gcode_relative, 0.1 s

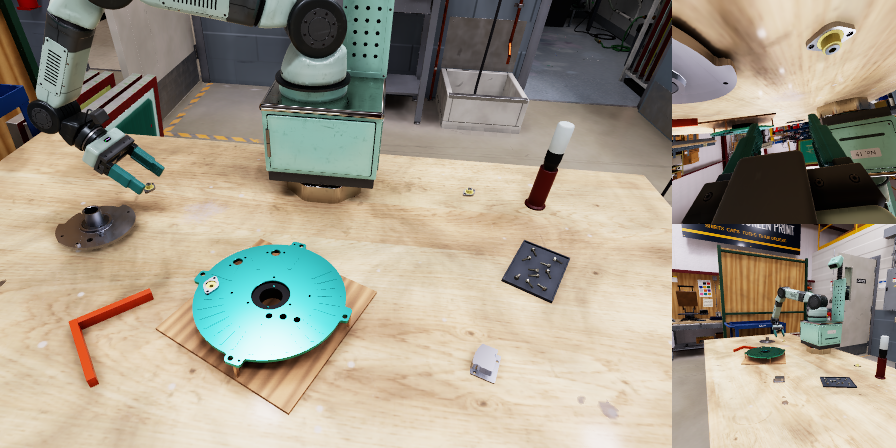R 161 -375 77, 11 81 -57, -99 14 1, 65. Camera 916 107 600, -78 -6 -62, -11 99 3

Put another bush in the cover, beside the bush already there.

G91 G1 X-13.5 Y-10.1 Z-1.0 A2.4 B-0.3 C-3.2 S64.5
